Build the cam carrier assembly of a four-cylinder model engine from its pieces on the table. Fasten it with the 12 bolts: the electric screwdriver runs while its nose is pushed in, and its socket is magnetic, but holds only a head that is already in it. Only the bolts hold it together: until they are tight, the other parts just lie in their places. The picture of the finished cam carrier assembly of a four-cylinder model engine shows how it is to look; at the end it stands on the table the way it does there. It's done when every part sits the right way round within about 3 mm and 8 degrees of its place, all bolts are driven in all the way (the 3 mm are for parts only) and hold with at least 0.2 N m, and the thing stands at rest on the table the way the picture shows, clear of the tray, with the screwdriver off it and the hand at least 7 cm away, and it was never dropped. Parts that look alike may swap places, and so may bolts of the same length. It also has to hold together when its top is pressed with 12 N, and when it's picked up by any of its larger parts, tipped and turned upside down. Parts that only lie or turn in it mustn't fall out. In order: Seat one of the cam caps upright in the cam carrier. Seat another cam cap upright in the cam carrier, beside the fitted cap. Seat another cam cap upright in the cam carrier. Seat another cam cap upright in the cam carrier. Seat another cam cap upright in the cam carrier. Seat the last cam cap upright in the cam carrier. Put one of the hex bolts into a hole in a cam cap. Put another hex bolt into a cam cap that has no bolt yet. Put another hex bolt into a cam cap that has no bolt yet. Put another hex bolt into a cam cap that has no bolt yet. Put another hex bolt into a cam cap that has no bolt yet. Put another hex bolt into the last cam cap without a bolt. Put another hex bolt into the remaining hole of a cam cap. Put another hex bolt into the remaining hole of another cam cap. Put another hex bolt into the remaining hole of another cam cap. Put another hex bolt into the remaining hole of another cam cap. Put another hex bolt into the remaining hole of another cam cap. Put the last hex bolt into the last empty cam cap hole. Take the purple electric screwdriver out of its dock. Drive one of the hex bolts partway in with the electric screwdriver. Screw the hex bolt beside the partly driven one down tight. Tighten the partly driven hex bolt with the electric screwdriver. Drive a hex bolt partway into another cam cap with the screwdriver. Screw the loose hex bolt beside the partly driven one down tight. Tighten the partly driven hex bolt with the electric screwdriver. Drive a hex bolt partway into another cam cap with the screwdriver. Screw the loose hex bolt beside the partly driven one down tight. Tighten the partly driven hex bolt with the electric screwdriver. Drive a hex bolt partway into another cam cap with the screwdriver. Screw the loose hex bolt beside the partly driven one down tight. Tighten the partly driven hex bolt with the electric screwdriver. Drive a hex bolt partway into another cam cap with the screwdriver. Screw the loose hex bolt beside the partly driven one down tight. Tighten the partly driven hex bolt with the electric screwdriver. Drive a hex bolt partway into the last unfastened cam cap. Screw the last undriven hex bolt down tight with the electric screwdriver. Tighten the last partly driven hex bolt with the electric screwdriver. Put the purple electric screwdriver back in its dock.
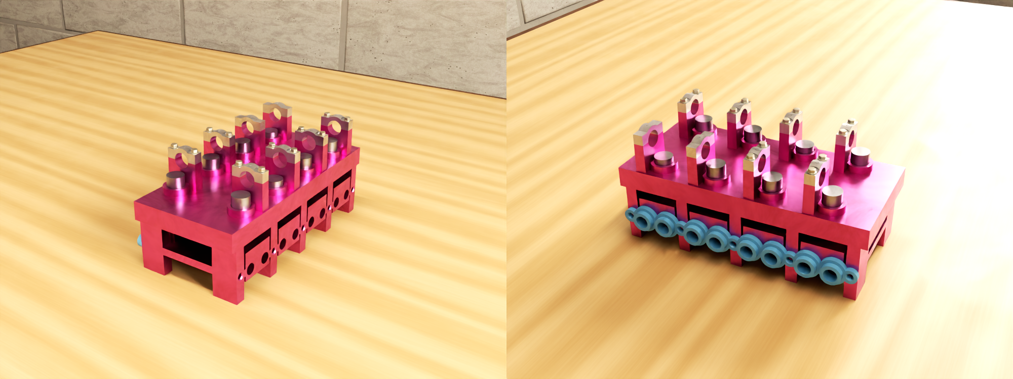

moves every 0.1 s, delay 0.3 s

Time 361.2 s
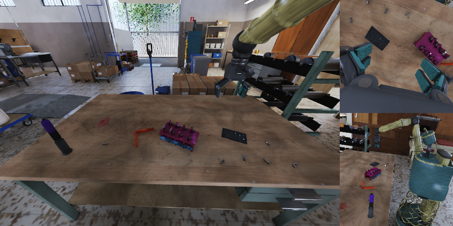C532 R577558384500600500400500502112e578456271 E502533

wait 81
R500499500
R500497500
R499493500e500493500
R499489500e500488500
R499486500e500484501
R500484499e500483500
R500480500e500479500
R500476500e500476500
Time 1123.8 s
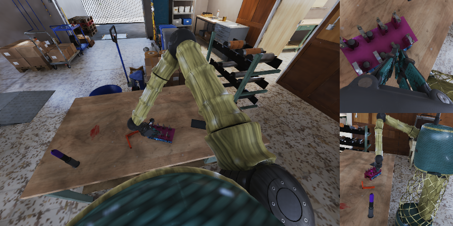C546 R478682368548585524550497413006e514534380 E473547

R498499498503498502500
hold
hold
hold
hold
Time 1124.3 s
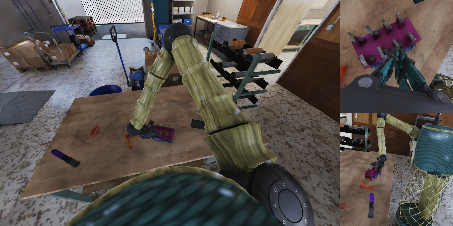C546 R476680366540584536556508417006e511531377 E473547

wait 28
R501500500
R502501502
R504502503
R505503503
R504503502e504504503
R503503502
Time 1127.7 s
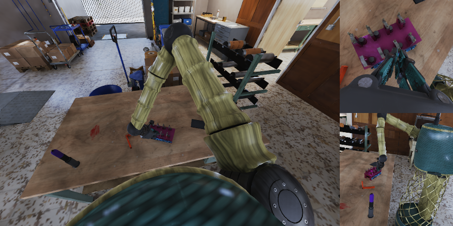C546 R477681367540584535556508417006e512531378 E473547

R503503503
R502503502
hold
R500501499
R500502499
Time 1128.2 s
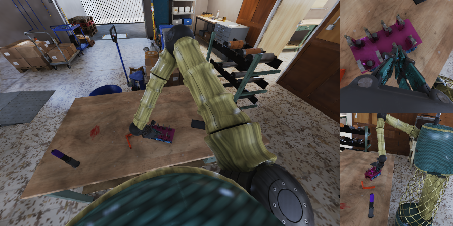C546 R479683368540584535556508417006e513533379 E473547

hold
hold
R500500500
hold
hold
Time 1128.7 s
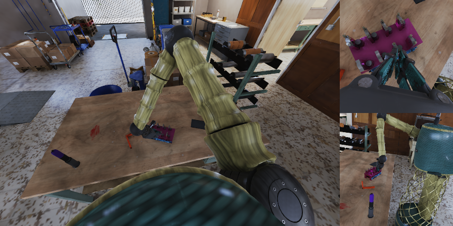C546 R479683368541584536556508417006e513533379 E473547

hold
hold
hold
hold
hold
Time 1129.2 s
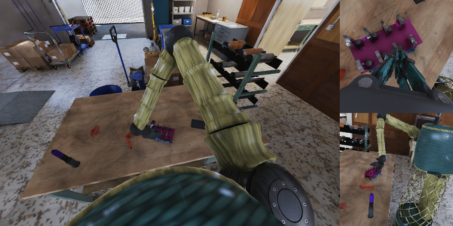C546 R479683368540584535556508417006e513533379 E473547

hold
hold
hold
R499500501
hold
R500501499
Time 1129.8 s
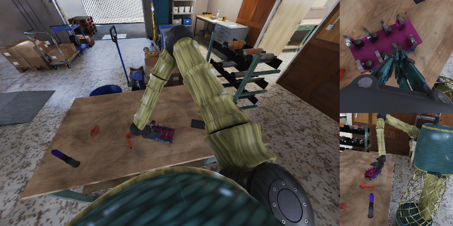C546 R479683368540584535556508417006e513533379 E473547

hold
R501500499
R501499499500500499500
R501499500
R499500501
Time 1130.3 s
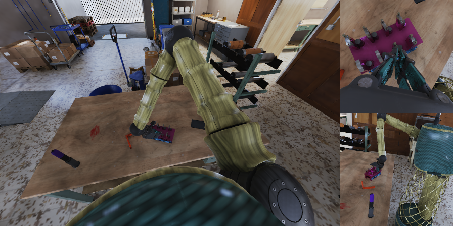C546 R479684368540584536556508417006e513534379 E473547

hold
R498500499
R499500498
R500500498
R501500499
